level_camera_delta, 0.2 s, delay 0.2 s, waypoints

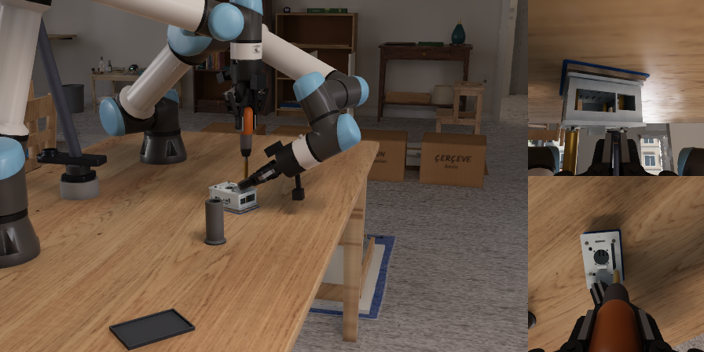R -44 306 1614, -1 100 0, 71 1 71, 34. L -39 450 1571, -82 51 26, -30 0 -95, 4. Camera 524, 0 27 96, 100 0 0

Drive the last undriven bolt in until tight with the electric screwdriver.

R500507500499500500466 L500500500500500499503
